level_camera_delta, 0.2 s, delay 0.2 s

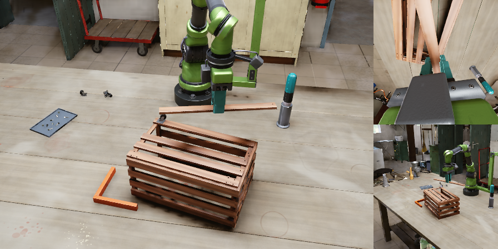R 76 535 778, -1 100 0, -7 0 100, 23. Camera 805, -1 61 79, 100 1 0

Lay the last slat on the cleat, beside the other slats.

R450558503500545500477
